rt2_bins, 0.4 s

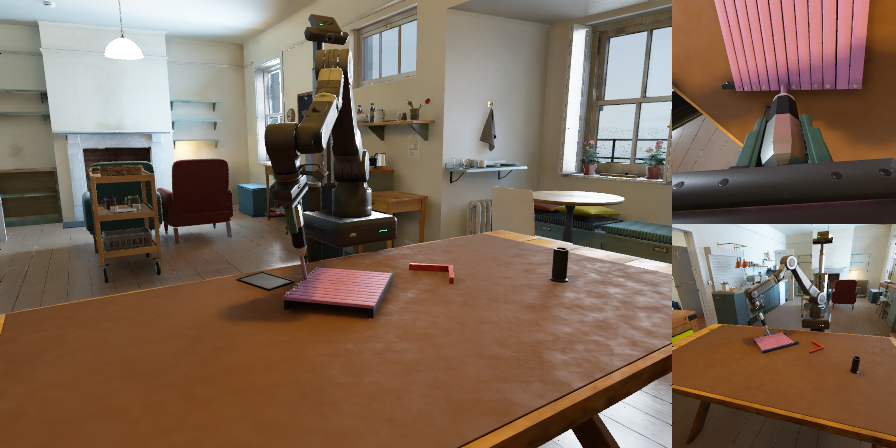R 427 -412 198, -23 24 -94, 63 -71 -33, 33. Base. Camera 1463 -921 415, -84 51 -19, 52 85 -1

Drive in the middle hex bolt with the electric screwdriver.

0 123 141 139 106 107 129 254 128 128 128
